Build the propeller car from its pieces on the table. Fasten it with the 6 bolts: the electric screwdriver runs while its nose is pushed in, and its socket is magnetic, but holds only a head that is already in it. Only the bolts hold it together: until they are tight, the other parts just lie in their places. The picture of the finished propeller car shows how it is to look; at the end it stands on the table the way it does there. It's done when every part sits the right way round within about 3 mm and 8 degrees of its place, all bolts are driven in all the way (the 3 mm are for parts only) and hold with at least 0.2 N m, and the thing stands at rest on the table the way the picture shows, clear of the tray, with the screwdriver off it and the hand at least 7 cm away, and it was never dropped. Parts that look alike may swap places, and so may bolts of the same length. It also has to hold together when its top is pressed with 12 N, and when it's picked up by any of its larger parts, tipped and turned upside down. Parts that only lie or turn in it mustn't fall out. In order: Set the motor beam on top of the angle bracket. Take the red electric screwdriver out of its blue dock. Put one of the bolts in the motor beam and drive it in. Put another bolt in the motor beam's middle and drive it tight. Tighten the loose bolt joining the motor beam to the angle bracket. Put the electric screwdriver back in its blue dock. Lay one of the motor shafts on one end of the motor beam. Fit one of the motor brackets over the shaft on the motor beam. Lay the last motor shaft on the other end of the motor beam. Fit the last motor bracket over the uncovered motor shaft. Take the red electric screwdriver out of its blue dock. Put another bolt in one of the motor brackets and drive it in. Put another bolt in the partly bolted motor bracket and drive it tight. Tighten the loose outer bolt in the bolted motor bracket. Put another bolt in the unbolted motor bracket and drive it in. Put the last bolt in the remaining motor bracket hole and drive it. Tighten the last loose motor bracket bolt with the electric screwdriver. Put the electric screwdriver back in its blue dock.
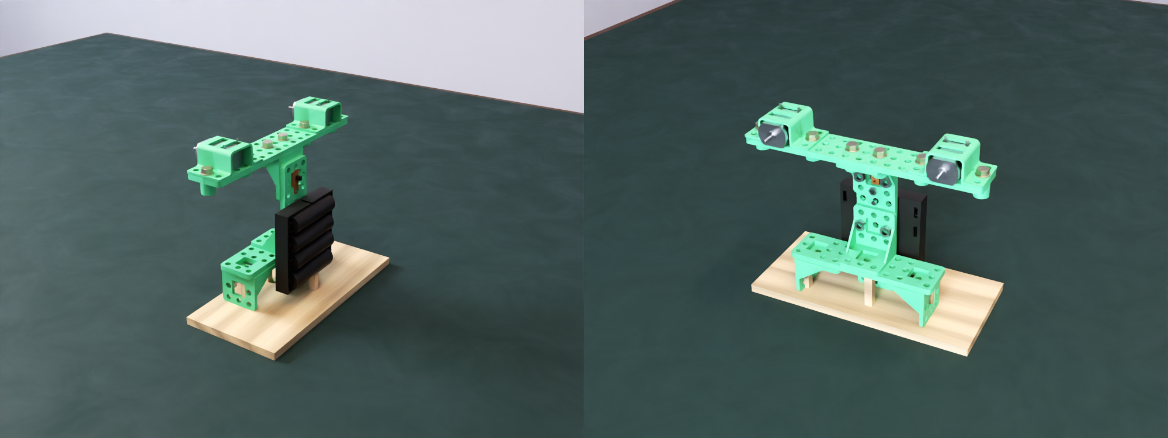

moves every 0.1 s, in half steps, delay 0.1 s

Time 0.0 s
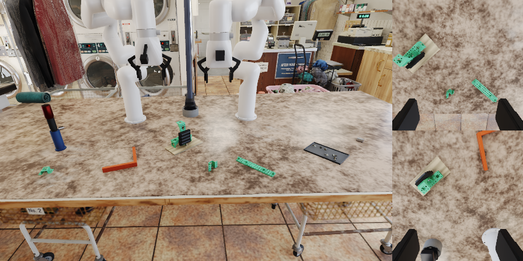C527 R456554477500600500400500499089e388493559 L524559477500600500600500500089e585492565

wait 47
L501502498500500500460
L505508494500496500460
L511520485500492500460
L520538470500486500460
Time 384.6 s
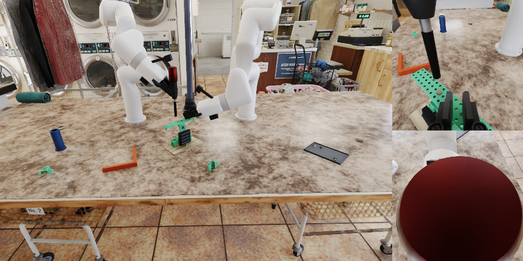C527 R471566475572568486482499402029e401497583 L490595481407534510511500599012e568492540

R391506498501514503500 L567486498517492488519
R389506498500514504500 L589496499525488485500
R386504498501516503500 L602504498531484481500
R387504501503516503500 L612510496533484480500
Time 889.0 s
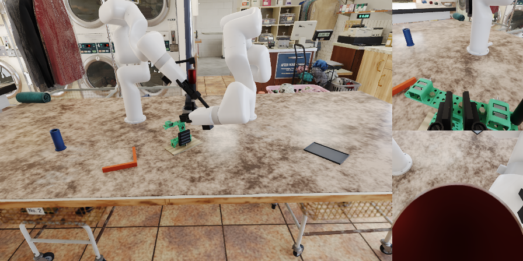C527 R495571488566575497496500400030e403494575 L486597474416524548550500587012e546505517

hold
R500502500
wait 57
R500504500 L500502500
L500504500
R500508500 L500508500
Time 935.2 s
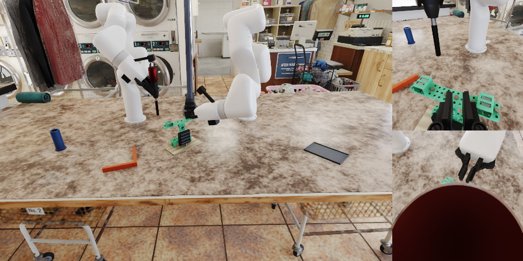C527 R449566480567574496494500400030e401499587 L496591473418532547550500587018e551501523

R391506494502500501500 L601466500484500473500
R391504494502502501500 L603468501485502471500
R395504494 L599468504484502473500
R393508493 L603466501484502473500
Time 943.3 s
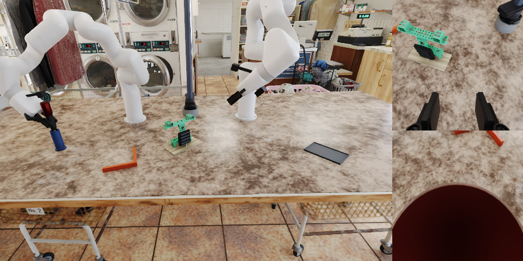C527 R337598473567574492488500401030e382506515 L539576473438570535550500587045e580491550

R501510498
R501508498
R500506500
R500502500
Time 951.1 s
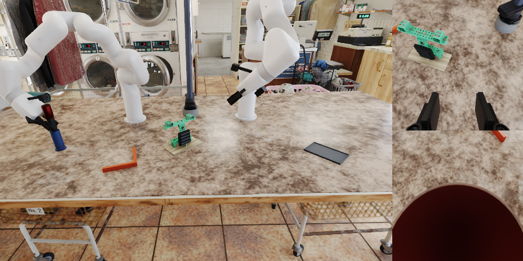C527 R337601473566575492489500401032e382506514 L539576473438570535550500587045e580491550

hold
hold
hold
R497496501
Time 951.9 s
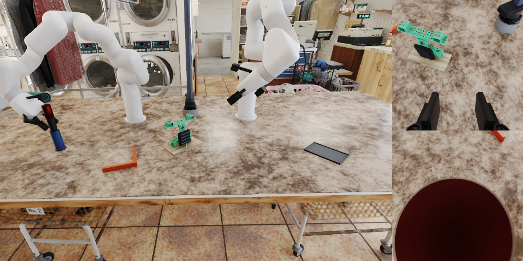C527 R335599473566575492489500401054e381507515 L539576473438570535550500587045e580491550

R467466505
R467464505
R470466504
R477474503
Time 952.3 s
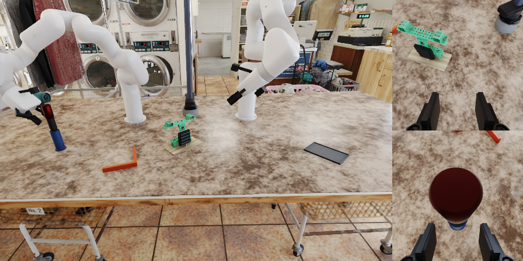C527 R329593474566575492489500401054e379508515 L539576473438570535550500587045e580491550

R484482501
R494490499
hold
hold
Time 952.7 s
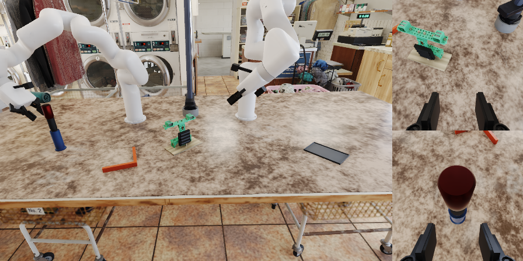C527 R326589474566575492489500401054e377509515 L539576473438570535550500587045e580491550

hold
hold
hold
hold
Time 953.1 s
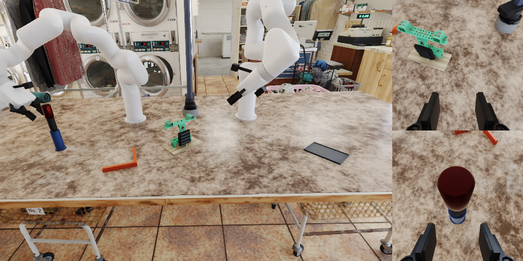C527 R326588474566575492489500401054e377509515 L539576473438570535550500587045e580491550

hold
hold
hold
hold
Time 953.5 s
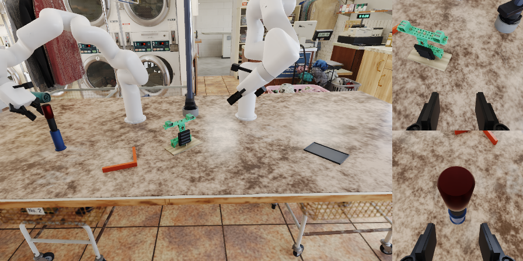C527 R326588474566575492489500401054e377509515 L539576473438570535550500587045e580491550

done
